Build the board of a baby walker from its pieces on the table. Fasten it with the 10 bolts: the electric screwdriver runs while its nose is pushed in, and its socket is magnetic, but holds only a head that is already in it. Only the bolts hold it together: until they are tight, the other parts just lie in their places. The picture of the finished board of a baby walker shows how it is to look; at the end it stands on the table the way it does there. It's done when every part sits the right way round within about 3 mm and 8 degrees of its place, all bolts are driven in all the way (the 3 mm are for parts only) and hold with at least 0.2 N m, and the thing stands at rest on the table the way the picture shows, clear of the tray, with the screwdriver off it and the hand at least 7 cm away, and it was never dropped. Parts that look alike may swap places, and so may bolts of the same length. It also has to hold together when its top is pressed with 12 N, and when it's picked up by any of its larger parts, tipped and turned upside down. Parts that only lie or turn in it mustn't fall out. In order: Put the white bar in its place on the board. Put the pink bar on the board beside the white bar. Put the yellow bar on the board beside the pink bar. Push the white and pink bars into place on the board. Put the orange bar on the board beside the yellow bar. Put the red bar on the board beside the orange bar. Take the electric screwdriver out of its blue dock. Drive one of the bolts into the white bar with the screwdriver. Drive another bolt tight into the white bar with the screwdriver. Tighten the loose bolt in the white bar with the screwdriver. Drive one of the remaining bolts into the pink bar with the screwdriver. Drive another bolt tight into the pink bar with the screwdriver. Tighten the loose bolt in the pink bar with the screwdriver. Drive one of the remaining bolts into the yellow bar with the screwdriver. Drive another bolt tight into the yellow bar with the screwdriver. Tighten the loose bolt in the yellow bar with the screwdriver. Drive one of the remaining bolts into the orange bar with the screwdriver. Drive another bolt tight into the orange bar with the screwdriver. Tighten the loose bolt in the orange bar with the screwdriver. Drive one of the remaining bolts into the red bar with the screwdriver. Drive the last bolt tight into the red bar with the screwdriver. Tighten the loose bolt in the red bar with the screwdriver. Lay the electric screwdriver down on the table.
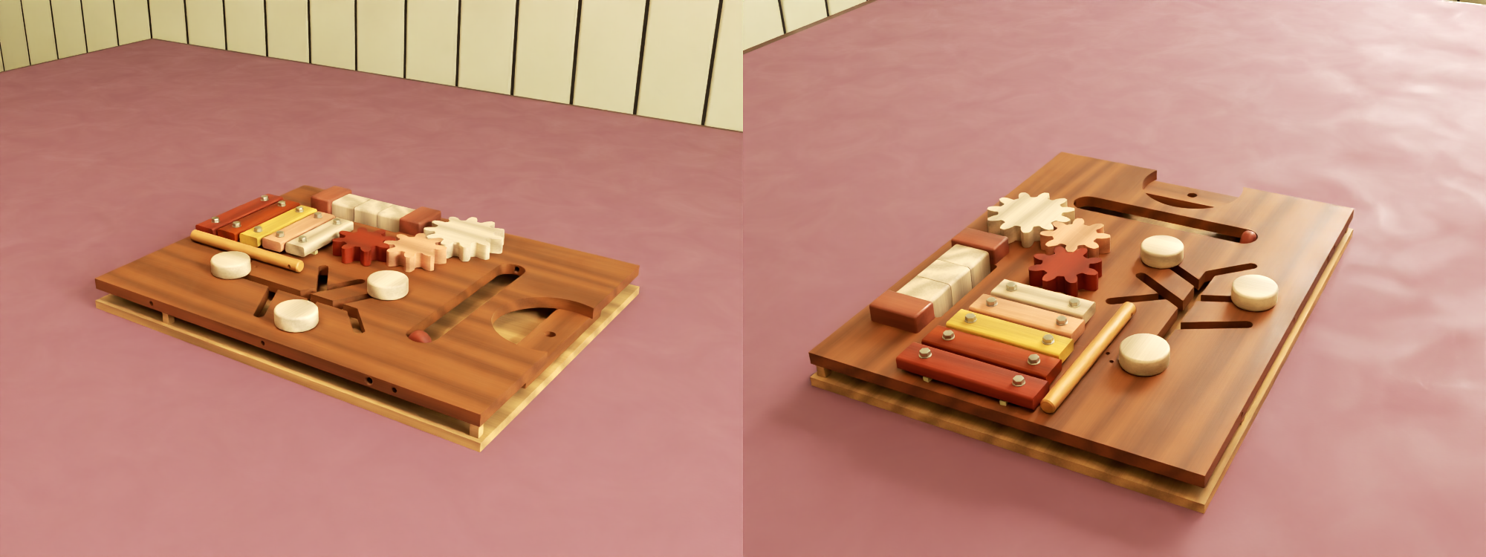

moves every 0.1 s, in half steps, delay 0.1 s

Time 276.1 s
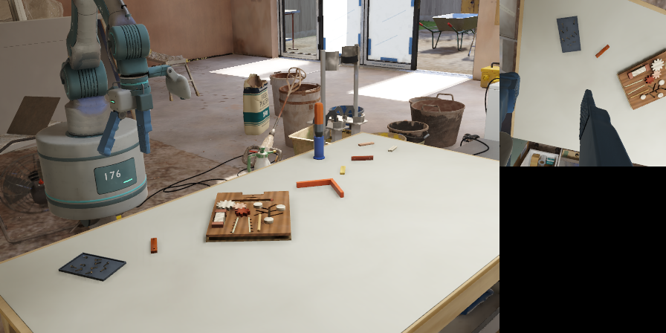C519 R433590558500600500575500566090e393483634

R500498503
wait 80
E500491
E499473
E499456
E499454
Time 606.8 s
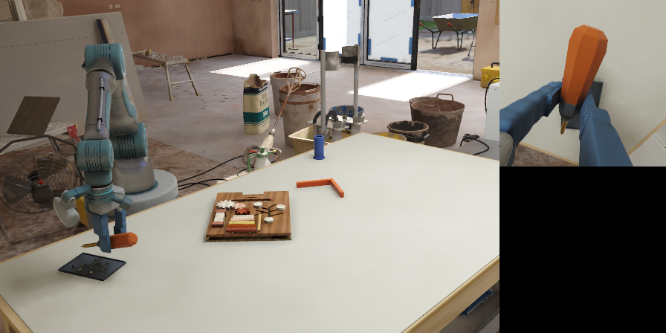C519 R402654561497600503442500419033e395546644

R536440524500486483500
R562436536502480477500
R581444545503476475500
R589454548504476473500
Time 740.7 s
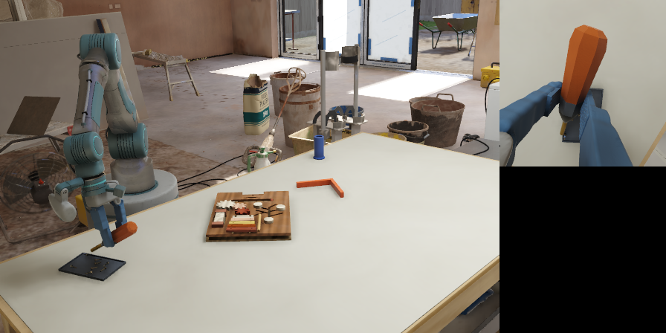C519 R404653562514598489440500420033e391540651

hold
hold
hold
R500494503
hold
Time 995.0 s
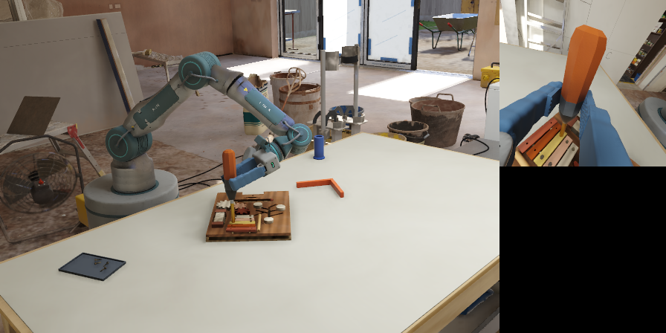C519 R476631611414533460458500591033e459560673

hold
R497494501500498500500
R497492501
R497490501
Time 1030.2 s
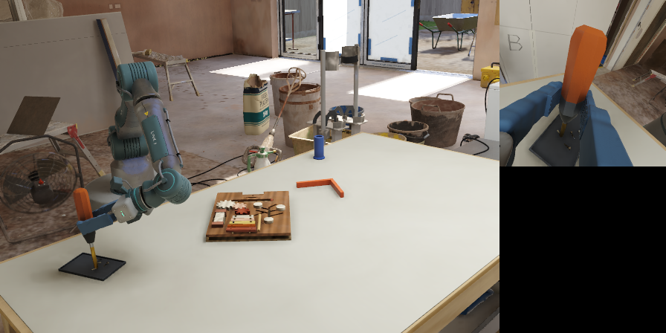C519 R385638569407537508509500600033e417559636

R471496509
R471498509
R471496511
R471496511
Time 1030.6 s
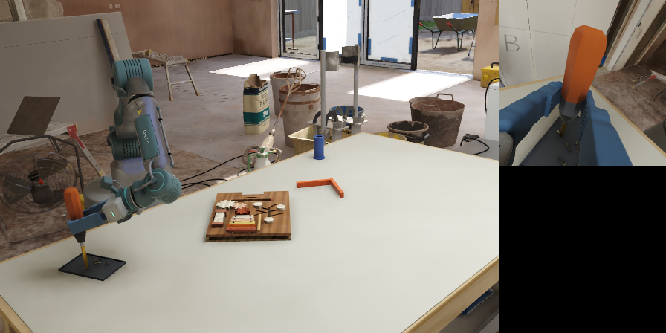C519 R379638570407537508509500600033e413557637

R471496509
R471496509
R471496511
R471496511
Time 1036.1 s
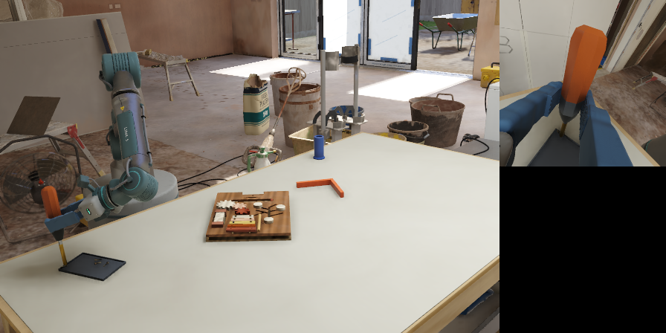C519 R365637573407537509509500600033e407553639

R500488518487520495500
R499496524483528494500
R499500527482532493500
R502500529481532493500
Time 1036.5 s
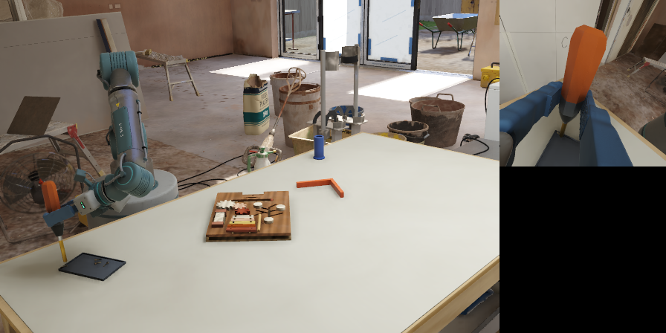C519 R365636578412543522529510595033e405552639

R504502528480532492500
R506502528481532491500
R507502528481532490500
R508502526480532491500
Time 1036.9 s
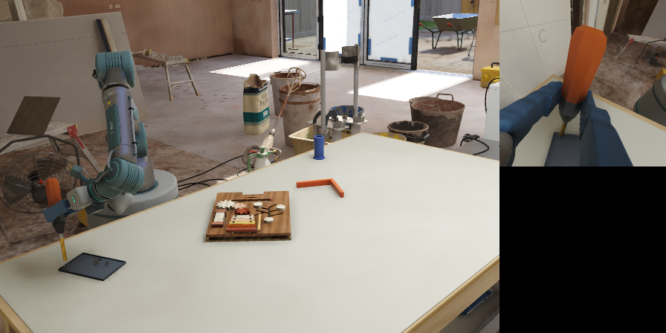C519 R366637583421551534548519585033e403552639

R509504526481532492500
R513506524482532492500
R513506524482532493500
R514506523481534491500
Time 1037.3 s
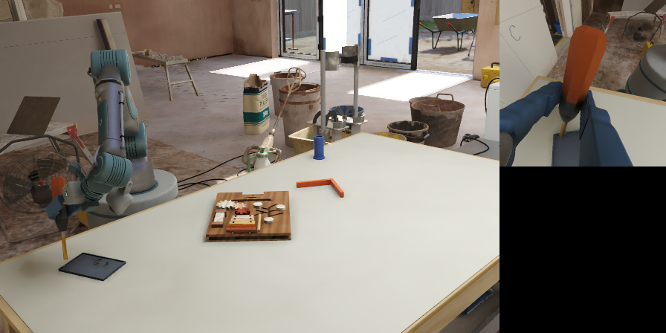C519 R369639588435562544571527565033e399550640

R516506522482532491500
R517508518481532492500
R518508517480532491500
R519508516480532490500
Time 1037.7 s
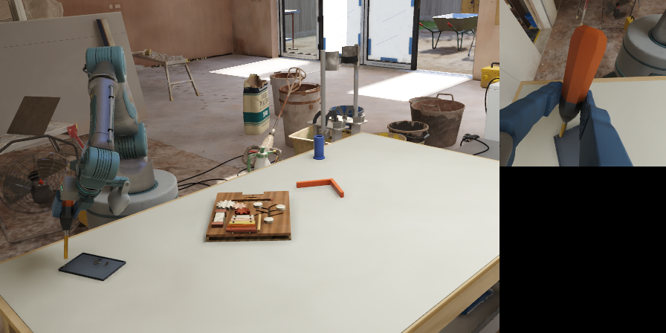C519 R372642592451572549586529542033e395548642

R520508515482532492500
R521508512481532493500
R522508511481532492500
R520508511481532492500
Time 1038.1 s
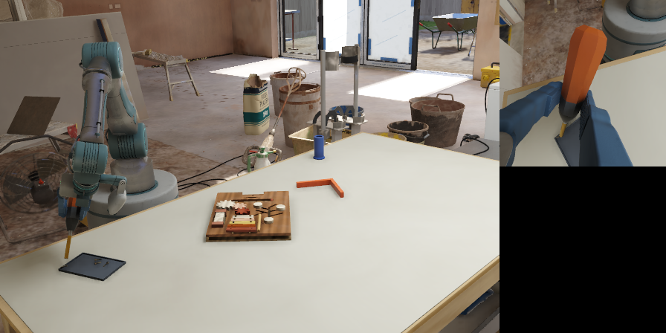C519 R376645594468582548595528516033e392545646

R521508510481532491500
R523510509481532490500
R522508505480532491500
R522506502480532492500
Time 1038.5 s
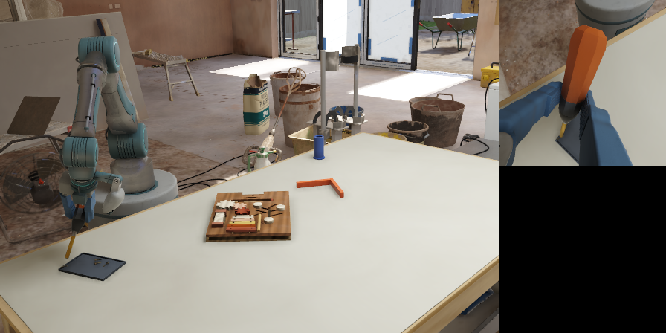C519 R381648595483589543597523492033e390542649

R522506500481532491500
R522506499482532490500
R522508497482532492500
R524506495481532493500
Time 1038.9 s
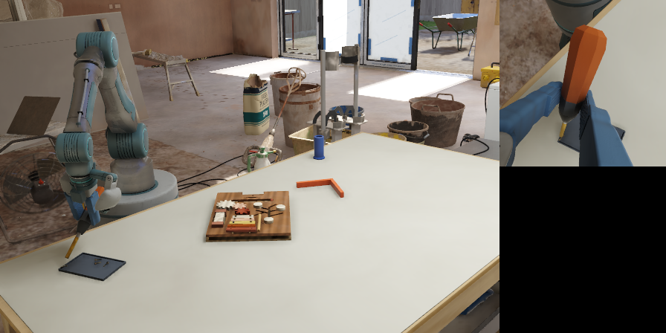C519 R386650594499595531592513463033e388538655

R523506494480532492500
R520506491481530491500
R514506493486524494500
R509506495491516496500
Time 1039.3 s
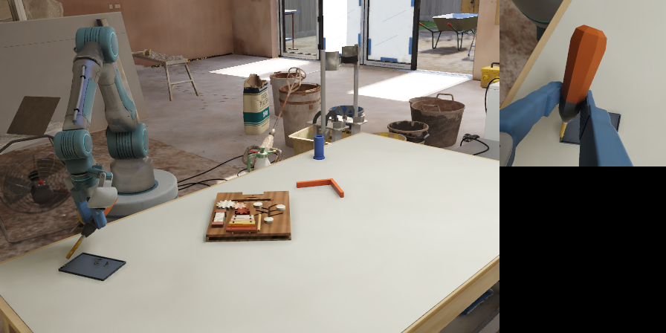C519 R390653593510598517582502443033e387535660

R506502498496508498500
hold
R500494503
hold
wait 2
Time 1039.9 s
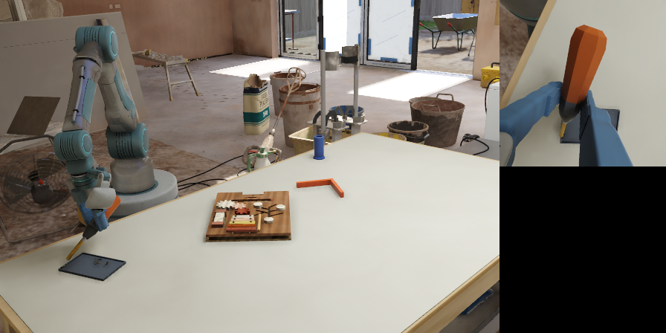C519 R391654592512598515580500440033e387535660

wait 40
R501496502
R503500500500498500500
R503502500
R502502499500498500500
R502502499500498500500
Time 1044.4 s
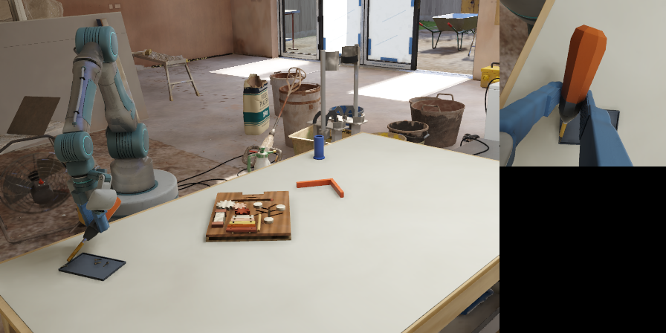C519 R391655591511598515581500441033e387536659

R500504500
R497504500500498500500
R494502499
R494502499498500501500
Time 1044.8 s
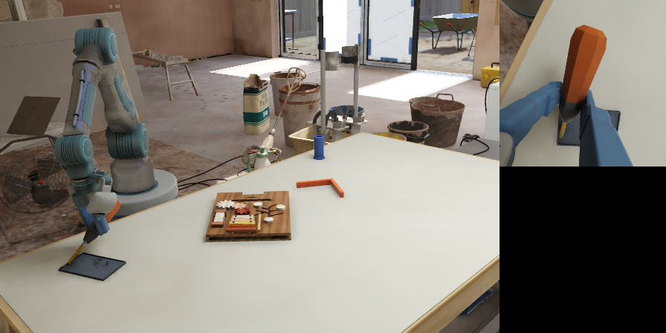C519 R391657591511598515582499442033e387537658

R496506501495500503500
R497508502493500505500
R498508501495500503500
R498512501493502507500
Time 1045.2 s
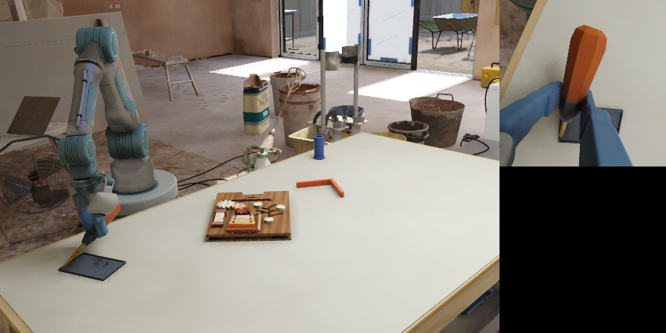C519 R390659590507599509582499443033e387536659

R501520504486502512500
R501526509482502513500
R501526509482502513500
R501520509489502508500
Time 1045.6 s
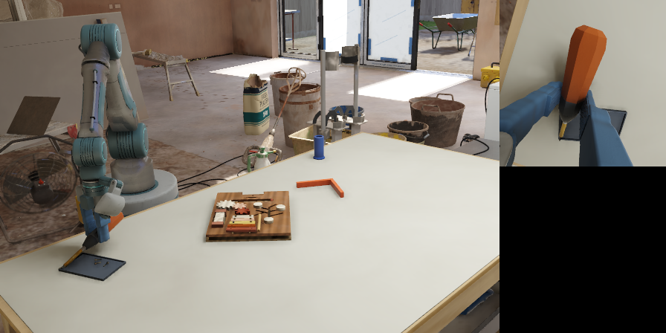C519 R390664591497600494582499443033e390534663

R500508507498502504500
R499500506
hold
hold
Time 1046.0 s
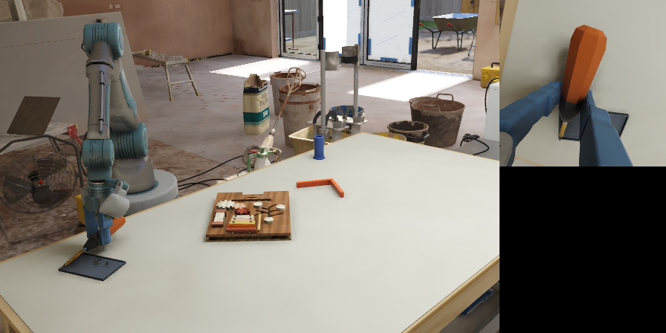C519 R390665591494599492582500443033e391533663

hold
R499500503
R498500501
R498500501
R497500500
R497500500
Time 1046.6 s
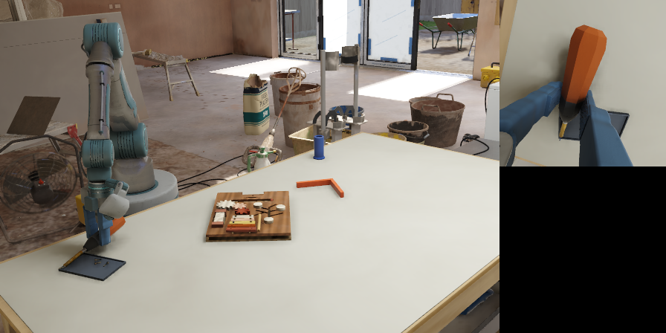C519 R390665590494599492582500443033e391534663

R496500498
hold
R498498501
hold
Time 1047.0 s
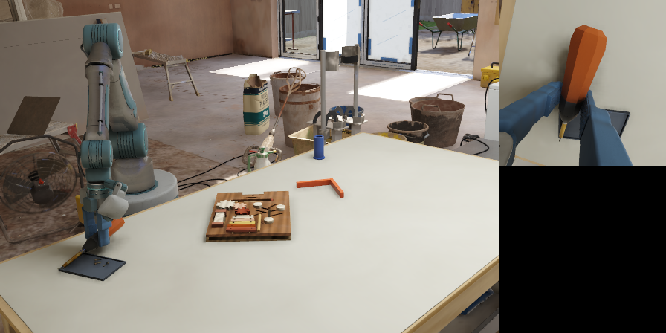C519 R390665589494599492582500443033e391534662

hold
hold
R500498507
R500498507503502498500
R500498507
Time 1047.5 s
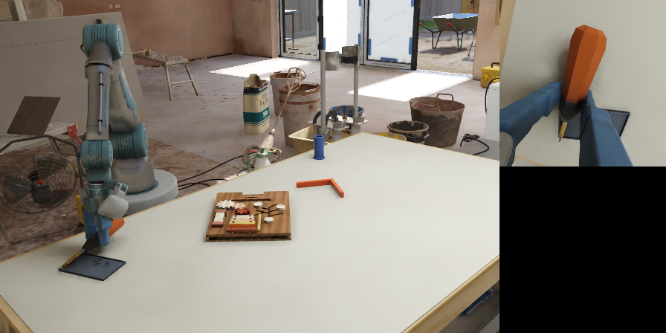C519 R390665589494600492582500443033e391534662

hold
hold
hold
hold
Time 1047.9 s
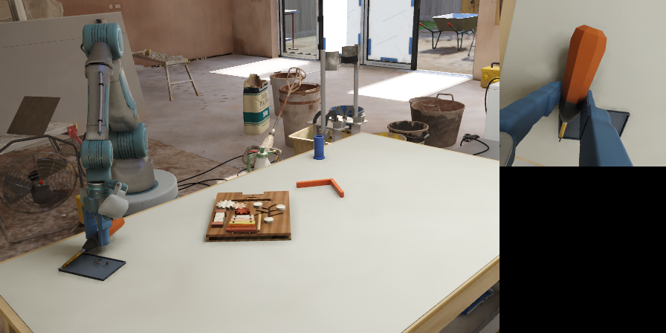C519 R390665590494599492582500443033e391534663

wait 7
R501494504
R502486503505502497500
R504476499508502494500
R503464498510502493500
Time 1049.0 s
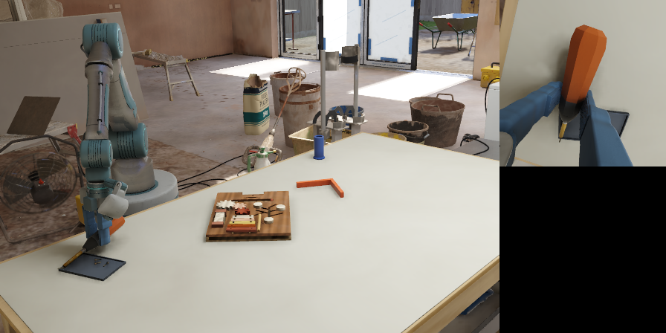C519 R390664590496600494582500442033e390534663

R502456499511500492500
R500456500511500492500
R499462498511500492500
R500478500
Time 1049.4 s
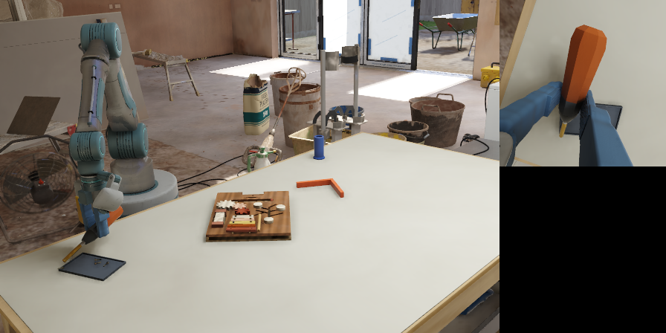C519 R391656589502600502581500442033e389534663

R501490502
hold
hold
hold
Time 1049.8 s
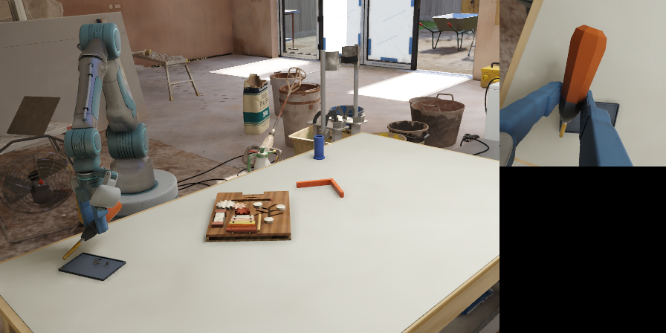C519 R391655589504600504581499442033e389534663

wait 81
R500494503
R496490505502496503500
R493486507502490506500
R489490512502482513500
R483498518503476519500
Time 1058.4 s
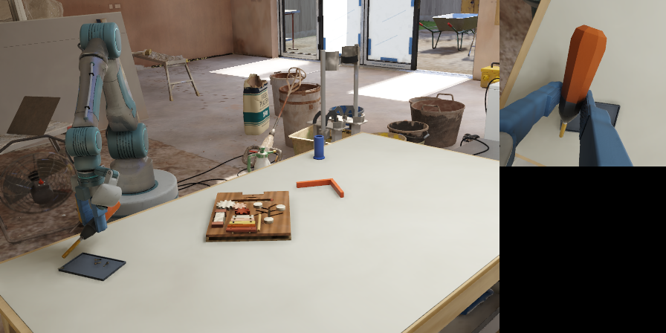C519 R389654590498600505585504448033e389533664

R480502521505472520500
R478500519505470520500
R477498518506470521500
R475498516506470521500
